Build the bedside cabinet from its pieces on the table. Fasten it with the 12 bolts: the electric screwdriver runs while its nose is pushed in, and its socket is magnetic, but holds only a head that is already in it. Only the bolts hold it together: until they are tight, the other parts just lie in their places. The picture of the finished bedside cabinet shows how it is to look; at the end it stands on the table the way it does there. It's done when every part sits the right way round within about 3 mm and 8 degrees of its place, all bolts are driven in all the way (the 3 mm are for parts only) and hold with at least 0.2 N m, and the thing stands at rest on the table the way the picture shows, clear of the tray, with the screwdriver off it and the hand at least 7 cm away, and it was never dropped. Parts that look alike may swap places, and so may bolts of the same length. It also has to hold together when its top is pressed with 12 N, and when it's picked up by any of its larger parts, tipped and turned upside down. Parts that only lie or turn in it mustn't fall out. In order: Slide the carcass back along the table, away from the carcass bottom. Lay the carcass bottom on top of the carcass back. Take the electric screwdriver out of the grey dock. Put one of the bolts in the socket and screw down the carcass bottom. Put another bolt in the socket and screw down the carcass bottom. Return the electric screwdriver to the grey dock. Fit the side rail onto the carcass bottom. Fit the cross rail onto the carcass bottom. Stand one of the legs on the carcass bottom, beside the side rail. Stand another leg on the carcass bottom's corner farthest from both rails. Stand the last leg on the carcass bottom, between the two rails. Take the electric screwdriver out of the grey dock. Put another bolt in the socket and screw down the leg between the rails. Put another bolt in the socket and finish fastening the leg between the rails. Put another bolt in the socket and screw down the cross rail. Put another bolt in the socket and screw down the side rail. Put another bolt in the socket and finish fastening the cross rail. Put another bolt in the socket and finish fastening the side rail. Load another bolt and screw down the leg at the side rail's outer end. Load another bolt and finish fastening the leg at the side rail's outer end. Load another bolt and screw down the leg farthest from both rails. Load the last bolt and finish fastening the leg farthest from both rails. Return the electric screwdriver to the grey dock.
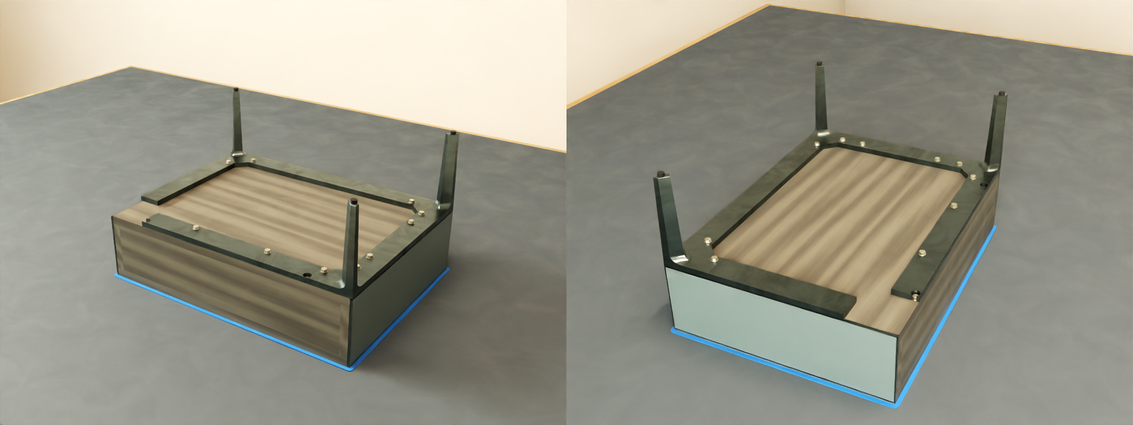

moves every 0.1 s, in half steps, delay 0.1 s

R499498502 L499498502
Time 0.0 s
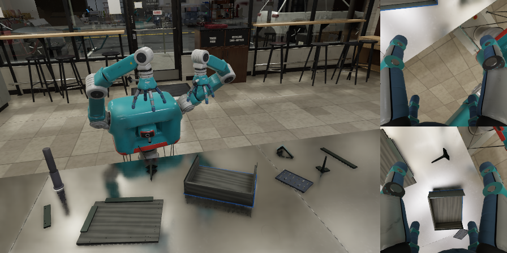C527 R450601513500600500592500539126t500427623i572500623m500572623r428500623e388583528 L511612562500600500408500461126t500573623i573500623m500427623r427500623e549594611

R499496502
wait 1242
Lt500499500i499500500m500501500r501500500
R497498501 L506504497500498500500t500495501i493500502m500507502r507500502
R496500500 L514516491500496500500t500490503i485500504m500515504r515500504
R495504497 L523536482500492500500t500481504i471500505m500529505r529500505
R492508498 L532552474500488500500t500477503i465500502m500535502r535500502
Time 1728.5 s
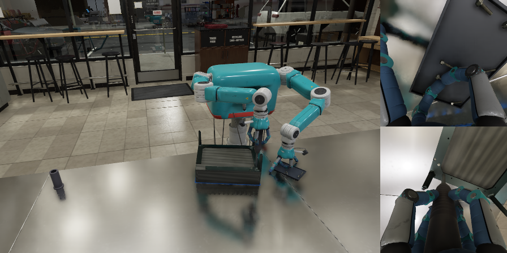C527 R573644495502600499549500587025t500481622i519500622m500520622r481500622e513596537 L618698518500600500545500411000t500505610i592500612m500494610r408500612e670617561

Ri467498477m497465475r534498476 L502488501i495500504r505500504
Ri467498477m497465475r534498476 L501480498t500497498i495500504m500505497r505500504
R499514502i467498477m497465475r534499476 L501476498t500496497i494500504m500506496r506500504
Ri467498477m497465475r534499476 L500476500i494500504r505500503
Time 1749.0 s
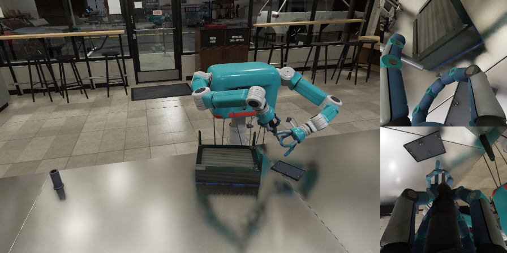C527 R590630507549579536519450585025t500481622i519500622m500520622r481500622e512605537 L611665521414550487485501599000t500504611i575500622m500494611r424500621e700638586

R499494502i467501477r533501477
Ri467501477r533501477
Ri467501477r533501477
Ri467501477r533501477
Rt500526483i467501477r533501476
Ri467501477r533501476
Ri467501477r533501477
Ri467501477r533501477
Ri467501477r533501477
Ri467501477r533501477
Ri467501477r533501477
Ri467501477r533501477
Ri467501477r533501477
Ri467501477r533501477
Ri467501477r533501477
Ri467501477r533501476
Ri467501477r533501476
Ri467501477r533501476
Ri467501477r533501476
Ri467501477r533501476
Ri467501477r533501476
Ri467501477r533501476
Ri467501477r533501476
Ri467501477r533501476
Ri467501477r533501476
Ri467501477r533501476
Ri467501477r533501476
Ri467501477r533501476
Ri467501477r533501476
Ri467501477r533501476
Ri467501477r533501476
Ri467501477r533501476 Lt500497498
Ri467501477r533501476
Ri467501477r533501476
Ri467501477r533501476
Ri467501477r533501476
Ri467501477r533501476
Ri467502477r533501476
Ri467502477r533502476
Ri467502477r533502476
Ri467502477r533502476
Ri467502477r533502476
Ri467502477r533502476
Ri467502477r533502476
Ri467502477r533502476
Ri467502477r533502476
Ri467502477r533502476
Ri467502477r533502476
Ri467502477r533502476
Ri467502477r533502476
Ri467502477r533502476 L499494502502500501500
Ri467502477r533502476 L496488503506500501500
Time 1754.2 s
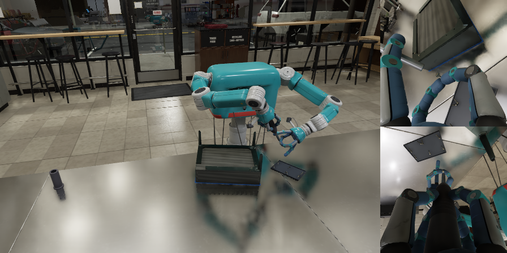C527 R590630507550579536519450585025t500481622i519500622m500520622r481500622e512605537 L611665521414550487485501599000t500504611i575500622m500494611r424500621e700638586

Ri467502477r533502476 L495484502509500500500
Ri467502477r533502476 L494484499509502500500
Ri467502477r533502476 L493484496506504501500
Ri467502477r533502476 L495486497506502501500
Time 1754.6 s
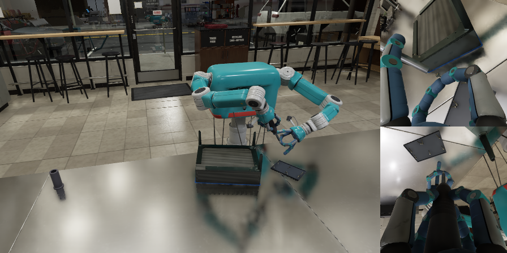C527 R590630507550579536519450585025t500481622i519500622m500520622r481500622e512605537 L610662521414550490486494599000t500504611i575500622m500494611r424500621e698637584

Ri467502477r533502476 L496486498506502501500
Ri467502477r533502476 L496488498
Ri467502477r533502476
Ri467502477r533502476 L497494501
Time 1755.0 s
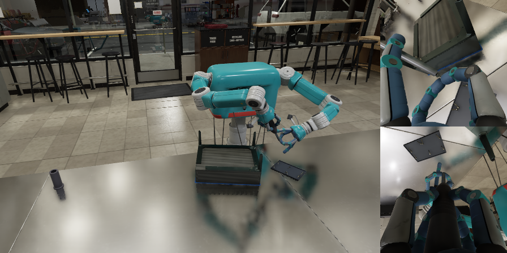C527 R590630507550579536519450585025t500481622i519500622m500520622r481500622e512605537 L609660520414550493487491599000t500504611i575500622m500494611r424500621e697636582

Ri467502477r533502476
Ri467502477r533502476 L497492501
Ri467502477r533502476 L497492501500498500500
Ri467502477r533502476 L497494501496492498500m500508494
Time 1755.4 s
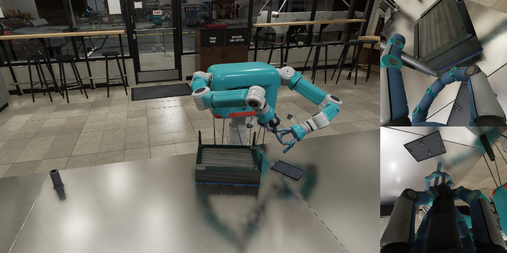C527 R590629507550579536519450585025t500481622i519500622m500520622r481500622e512604537 L608660520414550493487491599000t500505611i575500622m500494611r424500621e697636582

Ri467502477r533502476 L499496502494486495500
Ri467502477r533502476 L502498505493484492500
Ri467502477r533502476 L500496504494486495500
Ri467502477r533502476 L501498503501496498500
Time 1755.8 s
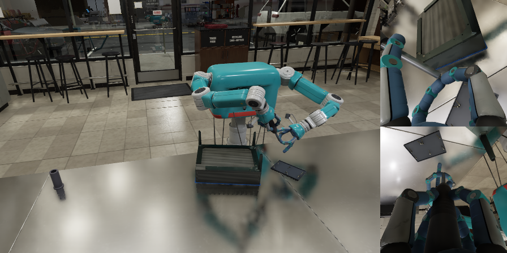C527 R590630507550579536519450585025t500481622i519500622m500520622r481500622e512605537 L608659520417553483477496597000t500505611i575500622m500494611r424500621e700633584

Ri467502477r533502476 L502498501508504502500
Ri467502477r533502476 L500498500507506504500
Ri467502477r533502476 L499498502505504503500
Ri467502477r533502476
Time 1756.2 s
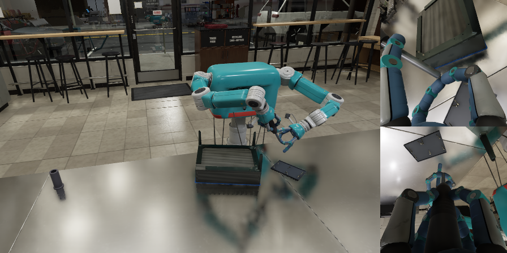C527 R590630507550579536519450585025t500481622i519500622m500520622r481500622e512605537 L608660520416552486479491597000t500505611i575500622m500494611r424500621e699634583

Ri467502477m501464472r533502476
Ri467502477m501464472r533502476
Ri467502477m501464472r533502476
Ri467502477m501464472r533502476
Ri467502477m501464472r533502476
Ri467502477m501464472r533502476
Ri467502477m501464472r533502476
Ri467502477m501464472r533502476
Ri467502477m501464472r533502476
Ri467502477m501464472r533502476
Ri467502477m501464472r533502476
Ri467502477m501464472r533502476
Ri467502477m501464472r533502476
Ri467502477m501464472r533502476
Ri467502477m501464472r533502476
Ri467502477m501464472r533502476
Ri467502477m501464472r533502476
Ri467502477m501464472r533502476
Ri467502477m501464472r533502476
Ri467502477m501464472r533502476
Ri467502477m501464472r533502476
Ri467502477m501464472r533502476
Ri467502477m501464472r533502476
Ri467502477m501464472r533502476
Ri467502477m501464472r533502476
Ri467502477m501464472r533502476
Ri467502477m501464472r533502476
Ri467502477m501464472r533502476
Ri467502477m501464472r533502476
Ri467502477m501464472r533502476
Ri467502477m501464472r533502476
Ri467502477m501464472r533502476
Ri467502477m501464472r533502476
Ri467502477m501464472r533502476 Lt500498498m500506495
Ri467502477m501464472r533502476 Lt500499500m500502499
Ri467502477m501464472r533502476 Lt500501500m500499500
